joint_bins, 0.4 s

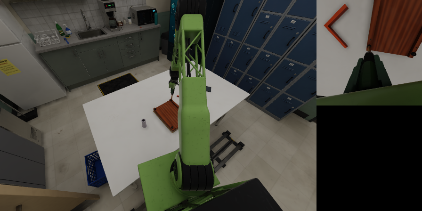R joints 19 51 111 0 18 120, 767 -247 166, -1 0 -100, -66 75 0, 27. Torso joints 807. Base. Head -19 50. Camera 12 170 964, 61 -21 -77, -33 -94 0

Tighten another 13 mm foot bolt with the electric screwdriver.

128 128 128 128 128 128 0 128 128 128 128 128 128
